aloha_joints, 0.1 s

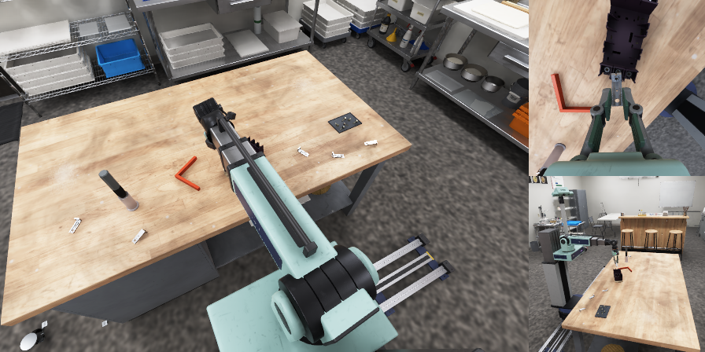R joints -3 88 55 69 -7 -83 -121, 653 0 165, 9 -13 -99, -82 -57 0, 17. Torso joints 680. Base. Camera 20 138 899, 52 -25 -82, -44 -90 0
[-0.052, 1.536, 0.055, 0.069, -0.130, -1.450, -2.117, 0.18, 0.680, 0.000, 0.000, 0.000]

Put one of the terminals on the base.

[0.077, 1.565, 0.081, 0.095, 0.027, -1.576, -2.186, 0.00, 0.680, 0.000, 0.000, 0.000]
